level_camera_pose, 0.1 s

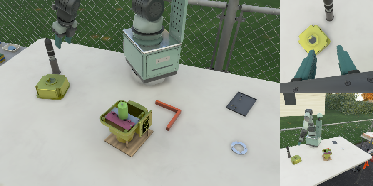R -353 544 1005, -33 91 25, 62 0 79, 46. Camera 810, 0 65 76, 100 0 0
R412636501467591525562500579046

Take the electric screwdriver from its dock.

R403636511478595522571500570049
